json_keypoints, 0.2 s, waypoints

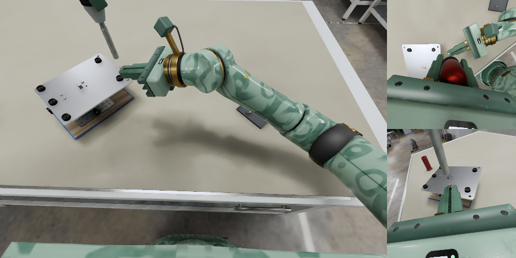R 526 169 157, 24 93 -28, 97 -25 1, 3. L 532 176 312, 16 -22 -96, -81 -58 0, 36. Base. Camera 198 2 455, 51 1 -86, 3 -100 0
{"right": {"points": [496.6, 57.5, 189.5, 515.0, 171.9, 156.4, 536.9, 166.2, 156.6]}, "left": {"points": [512.9, 203.4, 427.9, 509.1, 160.3, 312.5, 554.5, 192.7, 312.4]}, "base": [0.0, 0.0, 0.000]}

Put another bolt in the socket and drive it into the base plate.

{"right": {"points": [496.4, 57.5, 189.6, 515.9, 171.7, 156.6, 535.6, 166.5, 156.7]}, "left": {"points": [511.7, 202.2, 413.1, 522.4, 169.6, 297.7, 538.6, 181.2, 297.6]}, "base": [0.0, -0.2, 0.000]}
